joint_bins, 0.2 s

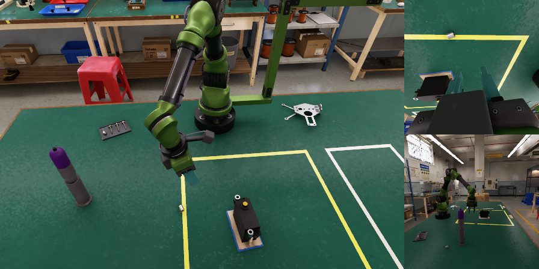R joints 19 24 -9 104 -3 76 20, 358 -116 111, -6 29 -96, -98 -21 0, 36. Camera 801 -128 683, -73 7 -68, 9 100 0

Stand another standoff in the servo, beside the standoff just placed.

142 130 122 135 158 128 138 99
